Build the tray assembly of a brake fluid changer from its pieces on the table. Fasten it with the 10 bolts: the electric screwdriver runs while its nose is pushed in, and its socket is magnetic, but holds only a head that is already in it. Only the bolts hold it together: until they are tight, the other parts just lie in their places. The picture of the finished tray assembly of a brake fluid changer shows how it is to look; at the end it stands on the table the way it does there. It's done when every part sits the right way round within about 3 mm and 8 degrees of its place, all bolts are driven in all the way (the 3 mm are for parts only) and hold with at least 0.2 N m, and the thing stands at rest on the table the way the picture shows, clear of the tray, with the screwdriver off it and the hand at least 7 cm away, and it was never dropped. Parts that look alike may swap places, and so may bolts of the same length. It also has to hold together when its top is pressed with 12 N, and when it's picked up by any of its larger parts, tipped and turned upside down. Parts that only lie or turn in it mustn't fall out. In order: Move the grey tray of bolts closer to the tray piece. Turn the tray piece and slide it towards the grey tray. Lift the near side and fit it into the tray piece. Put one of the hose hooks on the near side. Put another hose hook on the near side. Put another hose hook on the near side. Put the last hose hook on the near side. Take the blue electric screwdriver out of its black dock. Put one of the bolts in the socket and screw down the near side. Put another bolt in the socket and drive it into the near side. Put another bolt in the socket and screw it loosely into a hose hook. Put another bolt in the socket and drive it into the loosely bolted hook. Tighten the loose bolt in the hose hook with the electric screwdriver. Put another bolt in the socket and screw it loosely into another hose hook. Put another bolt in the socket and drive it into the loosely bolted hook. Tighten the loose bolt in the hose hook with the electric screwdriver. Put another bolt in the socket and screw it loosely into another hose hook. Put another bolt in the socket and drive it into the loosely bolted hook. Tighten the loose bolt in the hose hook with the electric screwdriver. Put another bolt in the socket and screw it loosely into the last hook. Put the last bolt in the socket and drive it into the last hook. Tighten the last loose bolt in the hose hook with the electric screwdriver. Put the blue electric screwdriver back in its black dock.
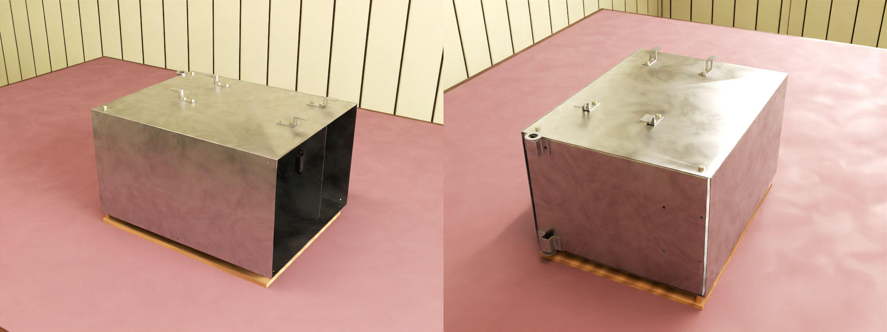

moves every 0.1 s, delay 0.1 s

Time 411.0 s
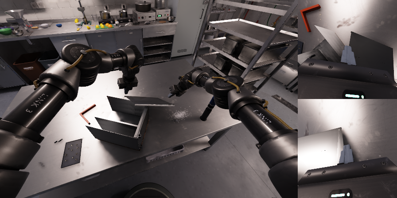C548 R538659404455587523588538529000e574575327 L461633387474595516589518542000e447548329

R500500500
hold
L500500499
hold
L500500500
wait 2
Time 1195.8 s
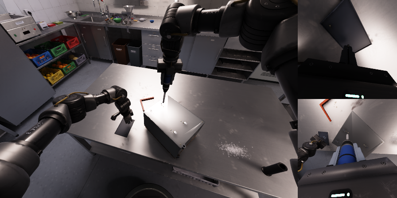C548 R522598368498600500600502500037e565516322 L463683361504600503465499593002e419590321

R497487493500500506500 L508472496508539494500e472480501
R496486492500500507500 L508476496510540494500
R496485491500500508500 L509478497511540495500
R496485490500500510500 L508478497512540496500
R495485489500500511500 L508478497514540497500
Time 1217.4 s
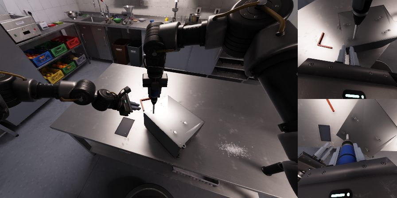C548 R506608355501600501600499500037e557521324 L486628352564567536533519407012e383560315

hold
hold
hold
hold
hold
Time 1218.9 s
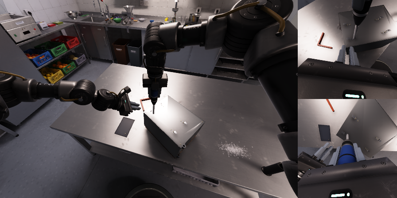C548 R506608354501600501600499500037e557521324 L486628352564567536533519407012e383560315

hold
hold
hold
hold
hold
hold
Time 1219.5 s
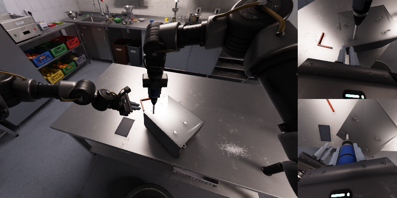C548 R506608354501600501600499500037e557521324 L486628352564567536533519407012e383560315

hold
hold
hold
hold
hold
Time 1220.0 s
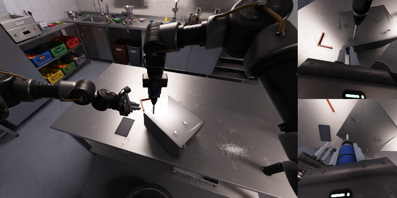C548 R506608354501600501600499500037e557521324 L486628352564567536533519407012e383560315

hold
hold
hold
hold
hold
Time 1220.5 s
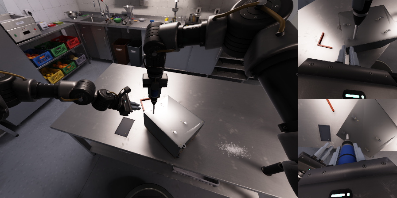C548 R506608354501600501600499500037e557521324 L486628352564567536533519407012e383560315

hold
hold
hold
hold
hold
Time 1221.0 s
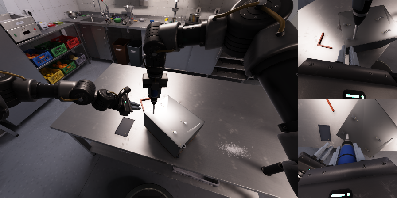C548 R506608354501600501600499500037e557521324 L486628352564567536533519407012e383560315

hold
hold
hold
hold
hold
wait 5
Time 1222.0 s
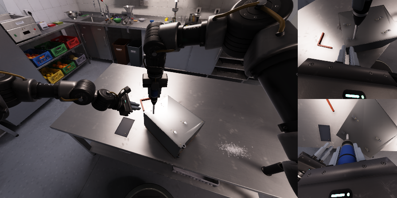C548 R506608354501600501600499500037e557521324 L486628352564567536533519407012e383560315

hold
hold
hold
hold
hold
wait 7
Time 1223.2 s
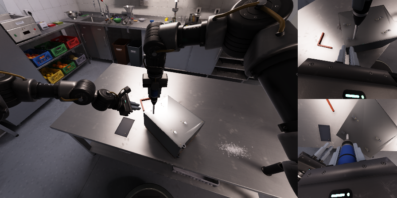C548 R506608354501600501600499500037e557521324 L486628352564567536533519407012e383560315

hold
hold
hold
hold
hold
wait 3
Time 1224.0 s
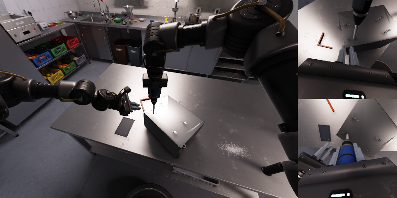C548 R506608354501600501600499500037e557521324 L486628352564567536533519407012e383560315

hold
hold
hold
hold
hold
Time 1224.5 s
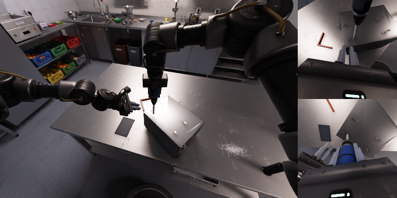C548 R506608354501600501600499500037e557521324 L486628352564567536533519407012e383560315

hold
hold
hold
hold
hold
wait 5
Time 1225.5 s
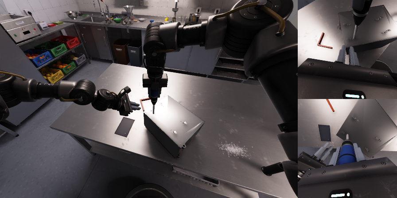C548 R506608354501600501600499500037e557521324 L486628352564567536533519407012e383560315

hold
hold
hold
hold
hold
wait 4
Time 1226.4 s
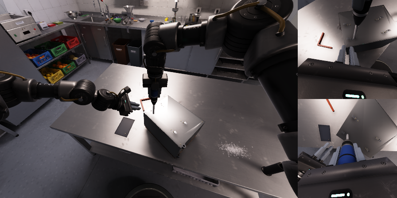C548 R506608354501600501600499500037e557521324 L486628352564567536533519407012e383560315

hold
hold
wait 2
L500500500500500500504
L498504499499499500500
L496508498498498500500
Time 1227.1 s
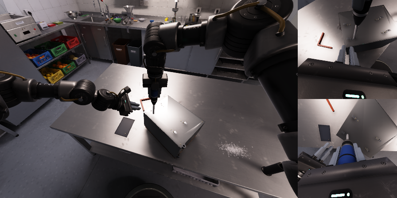C548 R506608354501600501600499500037e557521324 L486628352564567536533519407012e383560315

L492516497494495500500
L489523496489491500500
L486530494483485500500
L484532494479479500500
L484532493476475501500
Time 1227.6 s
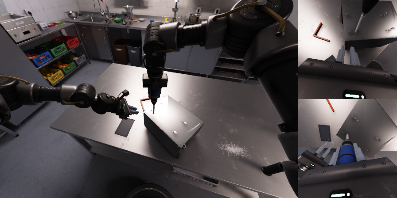C548 R506608354501600501600499500037e557521324 L480638350559574533548502412016e383565314

L485530492475473502500
L487527493475471503500
L488526494476469503500e518502510
L487526494478468504500
L487525494479467505500
